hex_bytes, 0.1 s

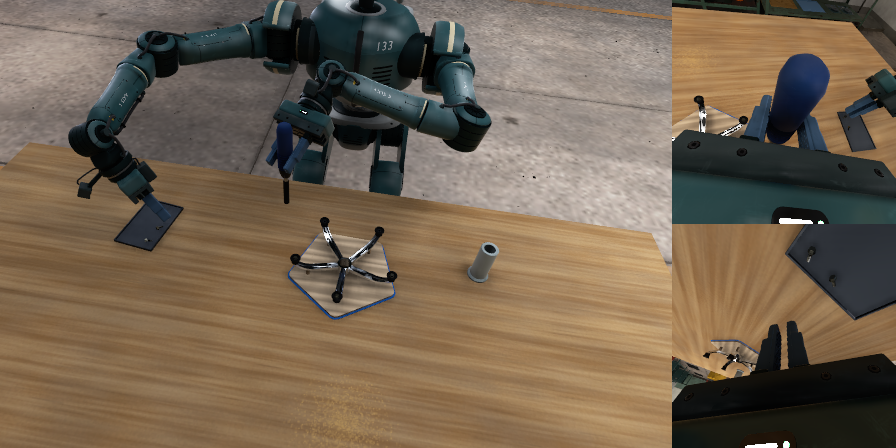R -337 717 681, 47 88 -8, -51 35 79, 10. L -74 560 686, -45 47 -76, -86 0 51, 31. Base. Camera 808, 5 73 68, 100 -6 0

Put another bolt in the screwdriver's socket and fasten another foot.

8BA83E84777686799FE947D088977A82A8027EAFF2800800800
